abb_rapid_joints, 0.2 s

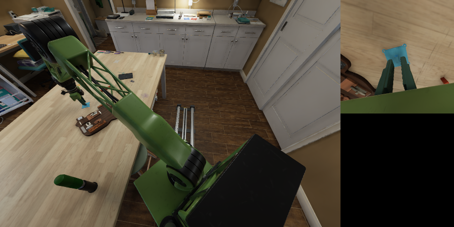R joints -16 53 82 0 44 -56, 961 258 19, 1 0 -100, 95 -31 1, 18. Torso joints 555. Base. Camera -2 145 710, 48 -41 -78, -65 -76 0
MoveAbsJ [-16.0,52.9,82.3,-0.2,44.5,-55.6], vmax, fine, tool0;
g_MoveTo 18.2;
Set_torso [555.0];
Set_base [0.0,0.0,0.0];

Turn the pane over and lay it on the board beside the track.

MoveAbsJ [-16.0,53.7,82.6,-0.2,43.4,-55.5], vmax, fine, tool0;
Set_base [0.1,0.0,0.0];
